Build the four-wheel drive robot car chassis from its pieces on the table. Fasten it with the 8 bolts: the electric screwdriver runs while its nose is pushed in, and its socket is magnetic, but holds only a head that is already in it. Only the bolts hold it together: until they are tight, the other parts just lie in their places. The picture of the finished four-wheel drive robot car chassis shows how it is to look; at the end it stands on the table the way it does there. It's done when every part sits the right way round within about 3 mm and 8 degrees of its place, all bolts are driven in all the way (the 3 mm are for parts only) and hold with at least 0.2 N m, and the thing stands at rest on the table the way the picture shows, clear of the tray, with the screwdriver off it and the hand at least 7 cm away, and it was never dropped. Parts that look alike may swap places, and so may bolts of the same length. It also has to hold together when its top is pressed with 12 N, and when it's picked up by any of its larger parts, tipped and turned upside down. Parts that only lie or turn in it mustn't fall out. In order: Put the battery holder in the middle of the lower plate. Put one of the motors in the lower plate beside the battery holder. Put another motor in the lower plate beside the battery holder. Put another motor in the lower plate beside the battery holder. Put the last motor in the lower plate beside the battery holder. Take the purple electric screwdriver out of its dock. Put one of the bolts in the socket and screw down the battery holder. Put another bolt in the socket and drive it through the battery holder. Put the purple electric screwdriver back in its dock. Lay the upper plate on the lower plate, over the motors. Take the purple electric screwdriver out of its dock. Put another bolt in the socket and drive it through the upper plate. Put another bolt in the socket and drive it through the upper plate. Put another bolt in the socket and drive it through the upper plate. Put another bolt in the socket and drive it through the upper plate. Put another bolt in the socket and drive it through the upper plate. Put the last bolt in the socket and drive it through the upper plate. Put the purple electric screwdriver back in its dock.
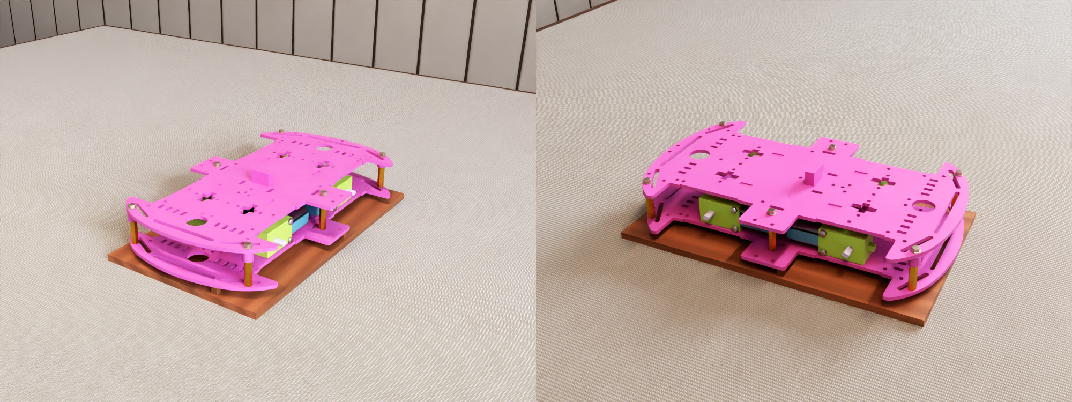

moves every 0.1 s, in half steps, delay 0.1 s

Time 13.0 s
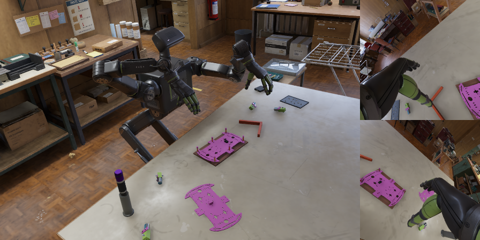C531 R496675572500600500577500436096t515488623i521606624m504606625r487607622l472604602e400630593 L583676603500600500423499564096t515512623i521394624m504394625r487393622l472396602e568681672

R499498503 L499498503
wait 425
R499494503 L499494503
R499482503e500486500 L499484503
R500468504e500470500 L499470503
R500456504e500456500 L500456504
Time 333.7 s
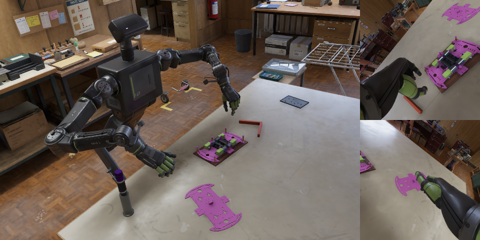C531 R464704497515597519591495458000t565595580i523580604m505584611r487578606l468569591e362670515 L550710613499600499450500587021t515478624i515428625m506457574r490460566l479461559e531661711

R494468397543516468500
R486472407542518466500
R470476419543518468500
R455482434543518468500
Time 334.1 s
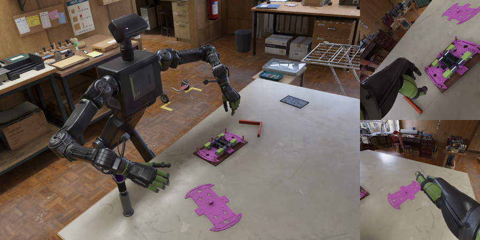C531 R463697478538582542583489446000t565595580i523580604m505584611r487578606l468569591e365674515 L550710613499600499450500587021t515478624i515428625m506457574r490460566l479461559e531661711

R443486448542518466500
R429492460542516466500
R417498467543516468500
R409504477543516468500
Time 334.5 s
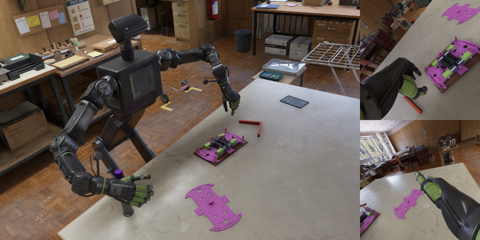C531 R452693466562552558572489432000t565595580i523580604m505584611r487578606l468569591e364679517 L550710613499600499450500587021t515478624i515428625m506457574r490460566l479461559e531661711

R403506486544516465500e474538533
R412508499542516469500e481554541
R433510514537512472500e482560547
R458508534526508481500e476552551
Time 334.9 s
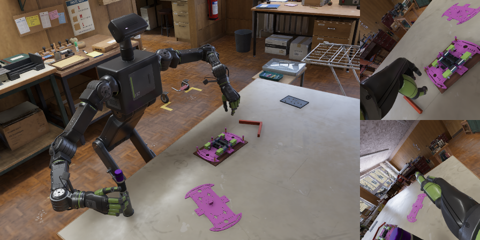C531 R430694462580511559559497420000t565595580i523580604m505584611r487578606l468569591e358687524 L550710613499600499450500587021t515478624i515428625m506457574r490460566l479461559e531661711

R484504553512504492500
R501498554
R508496542
R506494525
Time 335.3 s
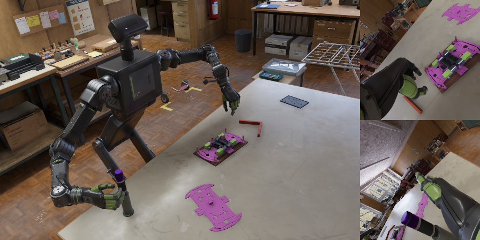C531 R427695472582501557557500418000t565595580i523580604m505584611r487578606l468569591e351695535 L550710613499600499450500587021t515478624i515428625m506457574r490460566l479461559e531661711

hold
hold
hold
hold
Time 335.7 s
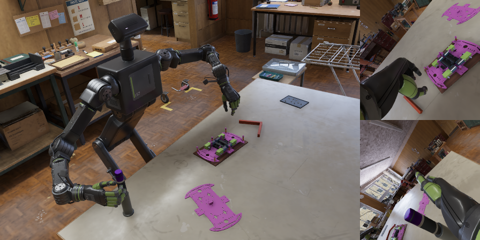C531 R428694474582501557557500418000t565595580i523580604m505584611r487578606l468569591e350696537 L550710613499600499450500587021t515478624i515428625m506457574r490460566l479461559e531661711

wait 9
R502498506
R506500513
R512500526501498497500
R515500538
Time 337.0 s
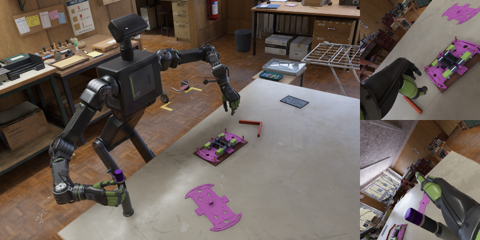C531 R428694475582501557557500418000t565595580i523580604m505584611r487578606l468569591e350697538 L550710613499600500450500587021t515478624i515428625m506457574r490460566l479461559e531661711

R515500545e479508527
R513498546
R514498544
R511498536
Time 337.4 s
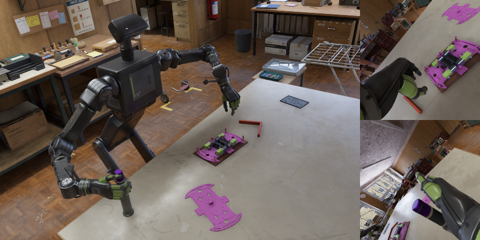C531 R432695484582500558558500418000t565595580i523580604m505584611r487578606l468569591e346699544 L550710613499600500450500587021t515478624i515428625m506457574r490460566l479461559e531661711

R508500531
R506500527
R504498526
R504498521
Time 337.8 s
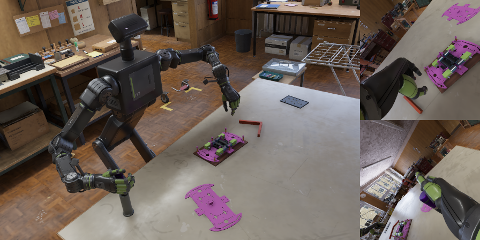C531 R434695490582500558558500418000t565595580i523580604m505584611r487578606l468569591e344701549 L550710613499600499450500587021t515478624i515428625m506457574r490460566l479461559e531661711

R501498513
hold
hold
R501500502i499487493m500486492r501487492l501489494
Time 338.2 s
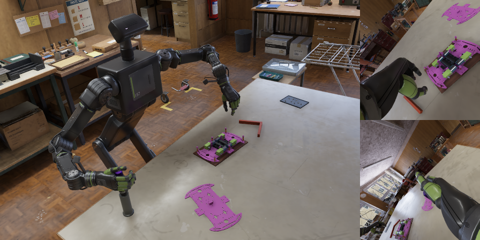C531 R434695493582500558558500418000t565595580i523580604m505584611r487578606l468569591e343701551 L550710613499600499450500587021t515478624i515428625m506457574r490460566l479461559e531661711

hold
Ri499487492m500486492r501487492l501490493
Ri500490491m500488490r500489490l501492492
Ri500491491m500490490r500490490l501500500
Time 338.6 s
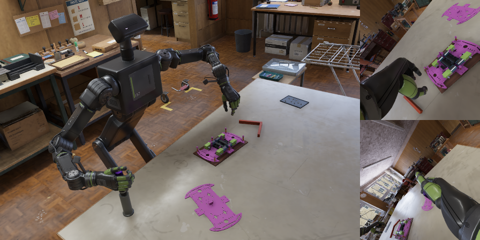C531 R434695494582500558558500418000t565595580i522569598m505572604r488567599l469559585e343701551 L550710613499600499450500587021t515478624i515428625m506457574r490460566l479461559e531661711

Ri500492490m500491489r500492490l500501501
Ri500494490m500493489r500493489
Ri500494490m500493489r500494489
R501498502i500495492m500493488r500494489
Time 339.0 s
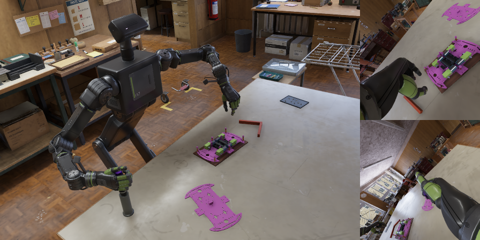C531 R434695494582499558558500418000t565595580i522557585m505558590r488554585l470558584e343701551 L550710613499600499450500587021t515478624i515428625m506457574r490460566l479461559e531661711

Ri500501502m500493488r500501502
R499500498i500501502m501495490r500501501l500499499
Ri500500499m500500499r500500499l500498498
Ri500499499m500499499r500499499
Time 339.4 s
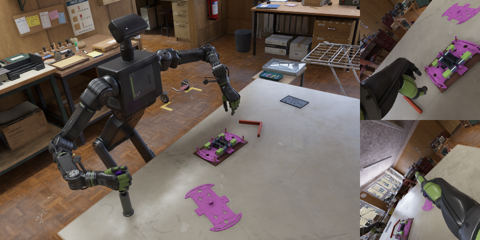C531 R435695494582499558558499418000t565595580i522555583m505551580r488552582l470558584e343701551 L550710614499600499450500587021t515478624i515428625m506457574r490460566l479461559e531661711

Rt499501500i500499498m500499498r500499498l501498498
Ri500499497m500499498r500499498l501498498
Rm500499497
Rr500499497l500498498
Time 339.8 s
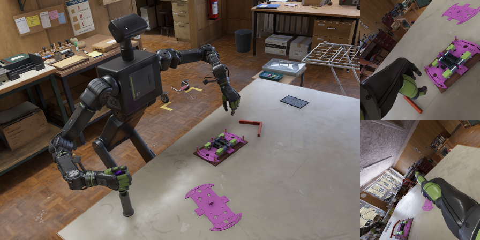C531 R434695494582499558558499418000t566595580i522554582m505551581r488551582l470556582e343701551 L550710614499600499450500587021t515478624i515428625m506457574r490460566l479461559e531661711

Ri500499497
Rm500499497
Rr500499498
Ri500499497
Rm500499497
Rr500499497
Ri500499497
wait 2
Ri500499497m500499497
hold
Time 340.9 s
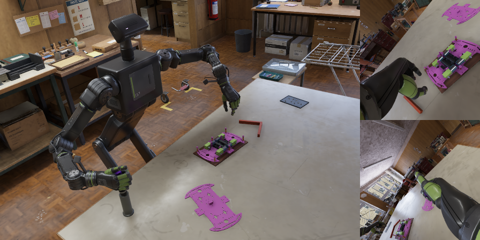C531 R435695494582499558558499418000t567595580i522553580m505551580r488550580l470554581e343701551 L550710614499600499450500587021t515478624i515428625m506457574r490460566l479461559e531661711

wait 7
R497496499
R500488500
R500472500503500501500i500499497
R497454499m500499497r500499498l500499499
